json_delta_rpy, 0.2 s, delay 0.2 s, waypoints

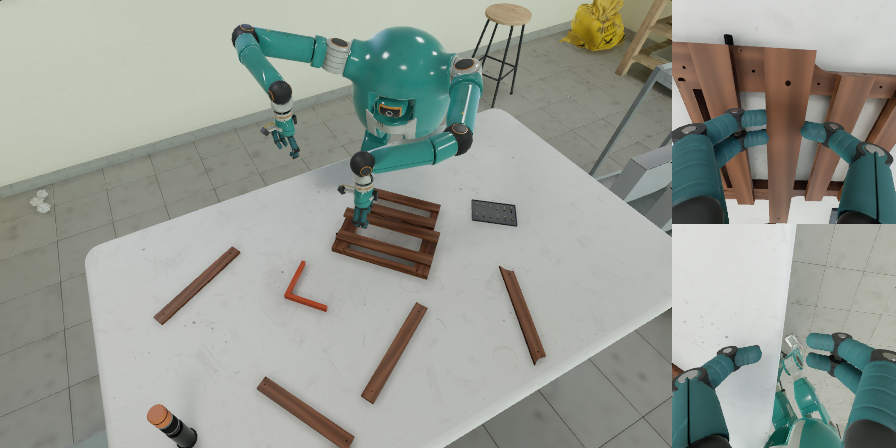R 439 -300 123, 0 -1 -100, -58 -82 1, 44, tips 0 -31 130, 12 30 131, -12 30 131. L 596 32 51, -1 8 -100, -100 4 1, 30, tips 0 25 129, 12 -22 130, -12 -22 130. Base. Camera 1446 226 1065, -61 -21 -77, -31 95 -1

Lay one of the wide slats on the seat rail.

{"right": {"position": {"x": 0.1, "y": -0.3, "z": 0.1}, "rotation": {"roll": 0.1, "pitch": 0.1, "yaw": -0.4}, "thumb": {"thumb_x": 0.0, "thumb_y": 0.0, "thumb_z": 0.2}, "index": {"index_x": 0.0, "index_y": -0.5, "index_z": -0.1}, "middle": {"middle_x": 0.0, "middle_y": 0.1, "middle_z": -0.1}}, "left": {"position": {"x": -0.8, "y": 0.1, "z": -25.6}, "rotation": {"roll": 0.1, "pitch": 0.0, "yaw": 0.5}, "grip": 0.12, "thumb": {"thumb_x": 0.0, "thumb_y": -16.7, "thumb_z": -8.4}, "index": {"index_x": 0.0, "index_y": 13.0, "index_z": -4.9}, "middle": {"middle_x": 0.0, "middle_y": 13.9, "middle_z": -6.9}}, "base": {"forward": 0.3, "left": -0.2, "turn_left": 0.0}}
